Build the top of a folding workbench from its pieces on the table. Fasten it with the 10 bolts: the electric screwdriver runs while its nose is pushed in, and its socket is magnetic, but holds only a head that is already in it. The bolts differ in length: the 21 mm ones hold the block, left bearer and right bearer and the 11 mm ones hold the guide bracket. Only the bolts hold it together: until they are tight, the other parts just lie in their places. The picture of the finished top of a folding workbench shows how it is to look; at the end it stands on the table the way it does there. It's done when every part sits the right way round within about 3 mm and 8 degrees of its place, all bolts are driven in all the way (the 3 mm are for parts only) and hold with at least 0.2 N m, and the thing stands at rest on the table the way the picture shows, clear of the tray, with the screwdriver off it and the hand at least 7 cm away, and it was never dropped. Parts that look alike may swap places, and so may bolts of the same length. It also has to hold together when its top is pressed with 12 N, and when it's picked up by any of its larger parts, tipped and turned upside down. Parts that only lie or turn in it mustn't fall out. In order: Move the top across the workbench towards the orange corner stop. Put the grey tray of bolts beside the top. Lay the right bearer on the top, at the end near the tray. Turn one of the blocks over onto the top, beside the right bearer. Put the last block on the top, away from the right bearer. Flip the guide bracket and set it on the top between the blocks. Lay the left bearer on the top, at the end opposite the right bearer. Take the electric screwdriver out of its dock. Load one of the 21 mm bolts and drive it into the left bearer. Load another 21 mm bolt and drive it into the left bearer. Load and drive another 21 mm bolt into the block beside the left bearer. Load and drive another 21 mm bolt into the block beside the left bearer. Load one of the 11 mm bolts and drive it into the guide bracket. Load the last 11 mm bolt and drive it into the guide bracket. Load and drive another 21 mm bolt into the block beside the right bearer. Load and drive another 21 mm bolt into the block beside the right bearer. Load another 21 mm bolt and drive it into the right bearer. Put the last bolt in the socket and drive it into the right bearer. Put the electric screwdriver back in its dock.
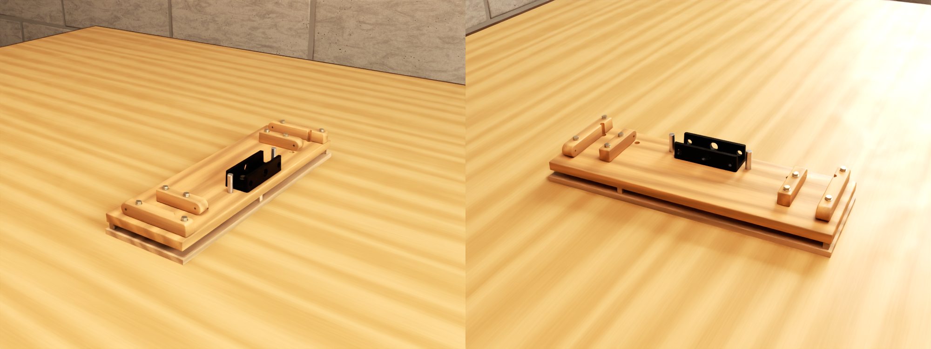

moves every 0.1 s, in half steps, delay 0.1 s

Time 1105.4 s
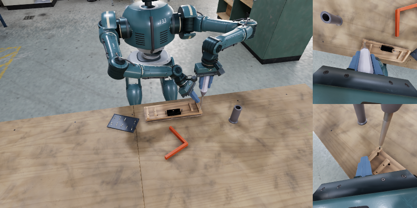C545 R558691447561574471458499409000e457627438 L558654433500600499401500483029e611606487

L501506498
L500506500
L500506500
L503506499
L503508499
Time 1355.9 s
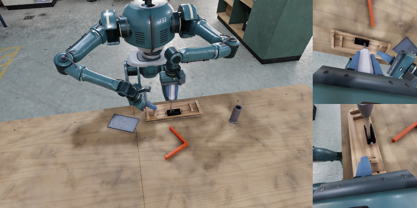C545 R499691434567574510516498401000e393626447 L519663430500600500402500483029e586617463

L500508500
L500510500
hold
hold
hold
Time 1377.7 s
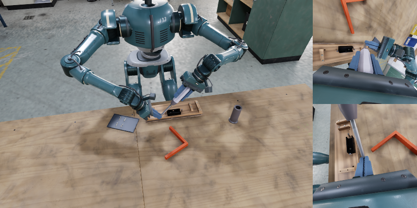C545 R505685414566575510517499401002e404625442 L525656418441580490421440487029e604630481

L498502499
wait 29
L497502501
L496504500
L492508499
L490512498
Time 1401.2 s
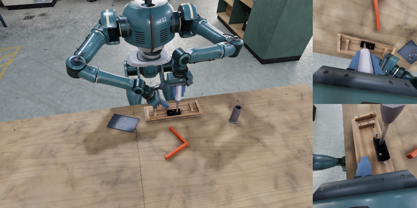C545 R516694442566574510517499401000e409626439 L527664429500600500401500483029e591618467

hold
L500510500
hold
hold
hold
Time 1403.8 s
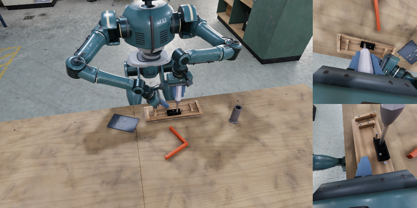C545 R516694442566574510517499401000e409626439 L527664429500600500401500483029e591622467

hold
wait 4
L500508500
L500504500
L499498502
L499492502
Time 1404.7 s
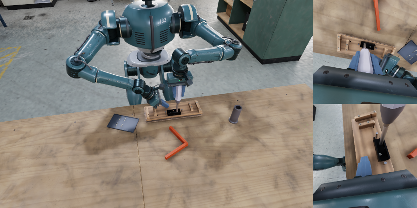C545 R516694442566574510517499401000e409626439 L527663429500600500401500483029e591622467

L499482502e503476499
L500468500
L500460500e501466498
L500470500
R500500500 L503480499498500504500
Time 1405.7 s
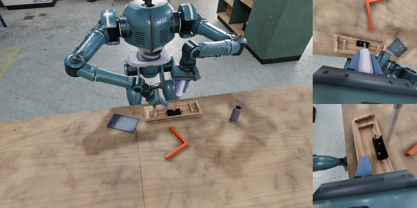C545 R513690442564576510510504401000e407622439 L528653425474597496405474484029e599620473

R452472486526538522514 L515480465489500556500
R442478484530548526506 L510482472491500546500
R437484484531554528507 L504486480495498533500
R435482484529556529500 L500494489497498518500
R437482484527556529500e480460511 L498500495
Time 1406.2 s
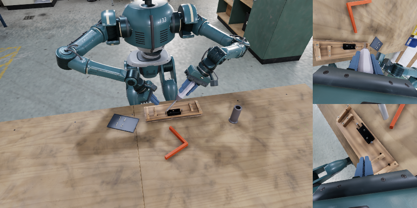C545 R498684438548587506465526410004e400613442 L531650419442581490421441486029e606628482

R437486484525558528500 L496502498499500502500e500502500
R436492486523560527500e483470510 L498502499
R437498484520560526500
R436514486517562527504
R435520484514562528500
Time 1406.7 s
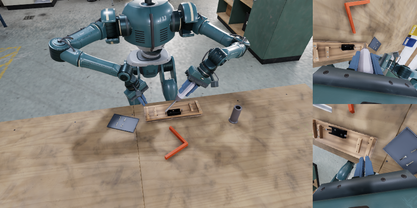C545 R481683434529596503418527449005e395606445 L530650418441580490421440486029e606627483

R435522484513562527500
R435524484509564525500e493490506
R436526486507564525500
R441526486503560523500
R448526489502552520500
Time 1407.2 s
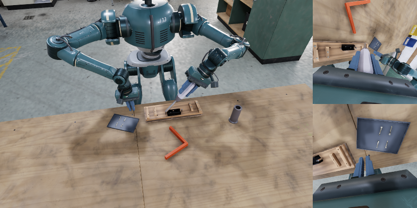C545 R464689429508600501400508504007e393605447 L530650418441580490421440486029e606628482

R460526492500540515500
R473524493500528511500
R486518496500514506500
R496512500
hold
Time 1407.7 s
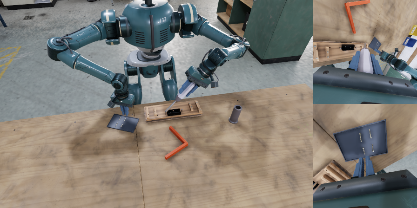C545 R458695428500600500403500526007e393607446 L530650418441580490421440486029e606628482

R500502500500500500500
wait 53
R499502497
R498508495
R497514492
R496520490e506504496
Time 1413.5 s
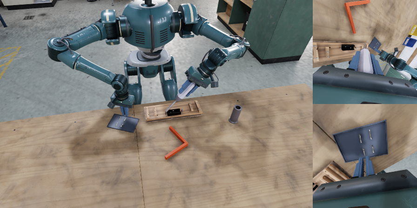C545 R458696427500600500404500526007e393608446 L530650418441580490421440486029e606628482

R497524488
R498522488
R498516495
R499510497
R500506500
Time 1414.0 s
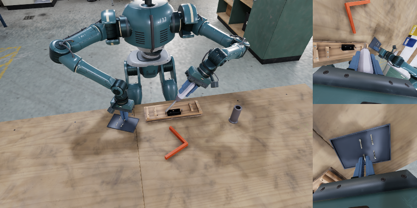C545 R457701425499600500403499526007e395610445 L530650418441580490421440486029e606628482

hold
R500502500500500500493
hold
hold
hold
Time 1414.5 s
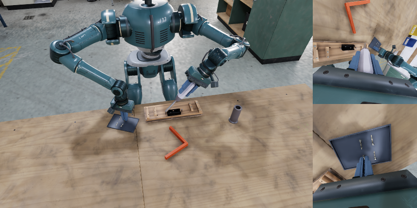C545 R457701425499600500403499526002e395610445 L530650418441580490421440486029e606628482

hold
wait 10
R499498502
R500492500
R503480499499496497500
R510470498500488494500
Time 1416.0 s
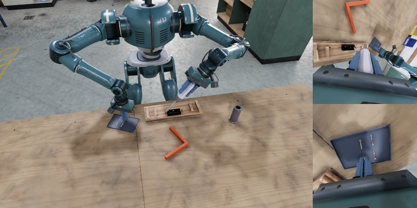C545 R457700425500600500403500525002e394609445 L530650418441580490421440486029e606628482

R519464497500476489500
R528462495499466487500
R537464494499454482500
R543468490497444477500
R548470490496440474500
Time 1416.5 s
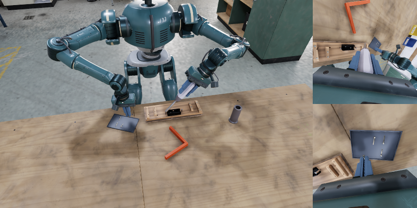C545 R465690423514599501401514490002e392607447 L530650418441580490421440486029e606628482

R550472490492440473500e500502500
R550472489490440472500
R549472488486442470500
R549476488484442471500
R550482490481442473500
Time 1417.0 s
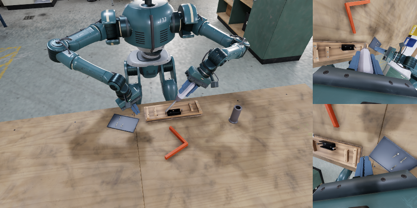C545 R478683420536593505427532440002e392610446 L530650418441580490421440486029e606628482

R552490489477444471500 L500498500
R551500487476446470500
R551506487474446469500
R553510488470448468500
R553510488467450469500
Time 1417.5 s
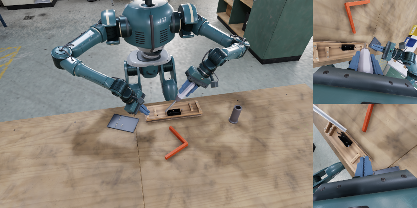C545 R492683417556582509474528408002e396619445 L530650418441580490421440486029e606628482

R550508489465452470500
R548508490469458472500
R542508492471464475500
R531506493477472482500
R519504495484482487500
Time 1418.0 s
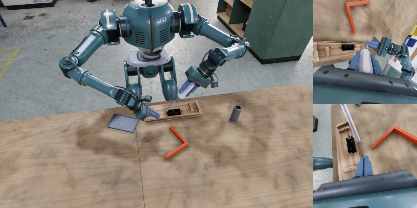C545 R504685415570570511513503401002e401630444 L530650418441580490421440486029e606628482

R510502496492492492500
R503500499497498497500
R500500500
hold
hold
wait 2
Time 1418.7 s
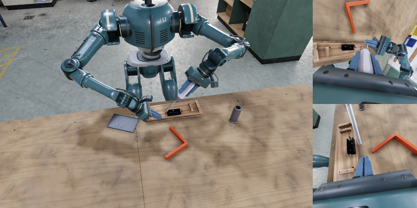C545 R505685414572568511516499401002e401632444 L530650418441580490421440486029e606628482

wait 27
L498500499
L492508499
L486516498
L480520496
L480520496
L486516498
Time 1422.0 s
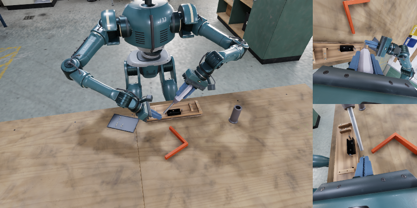C545 R505685414572568511516499401002e401632444 L527654417441580490421440486029e604630481

R500498500 L491512501
L495508502
L496506500
hold
L498502499
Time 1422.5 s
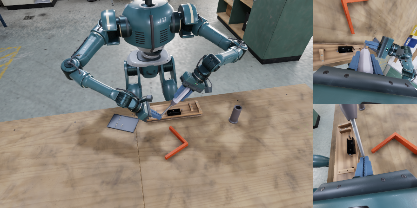C545 R505685414572568511516499401002e401632444 L525657417441580490421440486029e604631480

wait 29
L497502501
L496504500
L494508500
L490512498
L490512498
L490510498
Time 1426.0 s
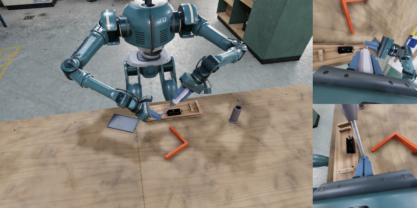C545 R505686414572569511516500401001e401632444 L524658417441580490421440486029e603631480

hold
L494504500
L494500500
L497498501
L499496502
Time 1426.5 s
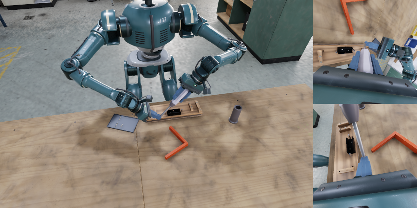C545 R505686414572569511516499401000e401632444 L524658417442580490421441486029e603631480

L502496501
L499496502
hold
hold
hold
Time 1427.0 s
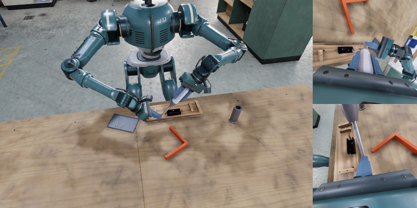C545 R505685414572568511516499401000e401632444 L524657417441580489421441486029e603631480

hold
hold
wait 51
R502500501500500500515
R502500501500500500511
L498500499
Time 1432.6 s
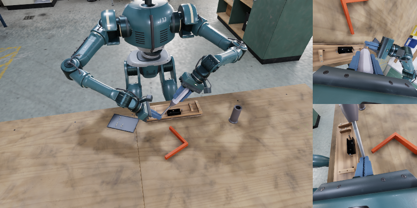C545 R505685414572569511516499401009e401632444 L524657417441580490421441486029e603631480

L499500497499500502500
hold
R496498500 L502494501
R492494499 L506490502
R487488499 L508488501
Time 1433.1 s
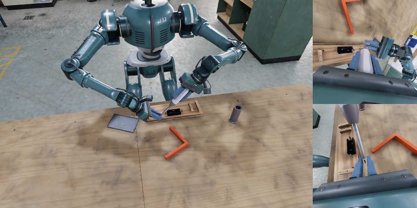C545 R505685414572568512516499401013e401632444 L524657417441580490421440486029e603631480

R484484497 L510486502
R484484497 L510484502
R487486499500498500496 L507486503
R491494505500502500500 L500490504500500496500
R496500516503506499500 L491494507501500487500
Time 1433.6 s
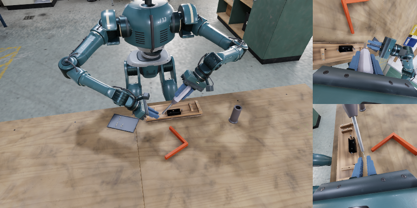C545 R501681414572568512517499401007e398630445 L526654418441580490421440486029e604629480

R495504533505512498500e476488510 L473492513505500474500
R494508550507520499492 L462490519507500462500
R492510560503526497500 L453486524508500456500
R491510562500530494500 L449482528508500456500
R490510559499530491500 L445482529507500457500
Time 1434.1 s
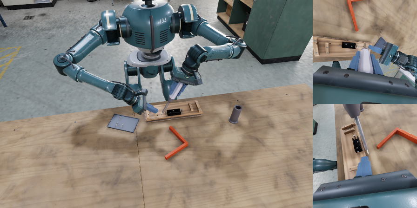C545 R500683425575567502500502400000e390626450 L518652422468594494407467484029e592619467

R495512554498526490500e469516528 L441482527506500466500
R497516549496522490500 L436482527505500472500
R497520533495520491500 L438488528503500477500
R495524522494514493500 L443496526503502482500e432470476
R497524512497508497500 L460506518503500488500e453472487
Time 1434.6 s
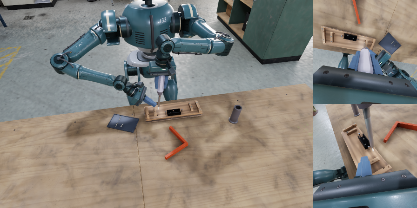C545 R499687437579560483479500402000e383636458 L502648429496600499402495483029e571609457

R500520504498504499500 L476512510
R500514500 L488516503501500498500e490494498
L496514500
L498512499
hold
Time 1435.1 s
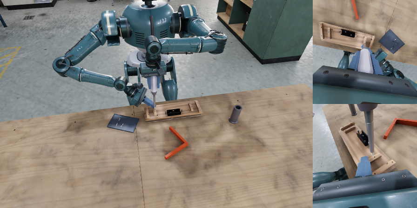C545 R498690438579558481477499403000e383639460 L497652431500600500401500483029e568607456

L502502501
hold
hold
hold
hold
hold
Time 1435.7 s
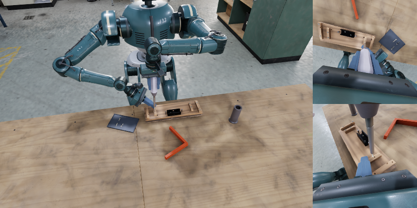C545 R498690438579558481477499403000e383639460 L497653431500600500401500483029e568608456

hold
hold
hold
hold
hold
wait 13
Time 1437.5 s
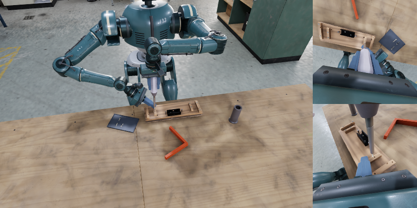C545 R498690438579558481477499403000e383639460 L497653431500600500401500483029e568608456

hold
hold
hold
hold
hold
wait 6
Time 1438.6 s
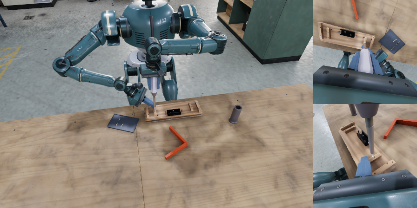C545 R498690438579558481477499403000e383639460 L497653431500600500401500483029e568608456

hold
hold
hold
hold
hold
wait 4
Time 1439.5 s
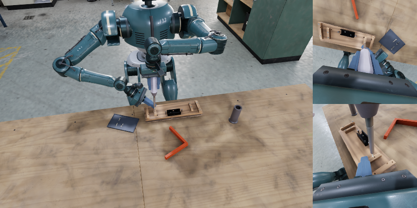C545 R498690438579558481477499403000e383639460 L497653431500600500401500483029e568608456

hold
hold
hold
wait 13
L501500498
L500500494
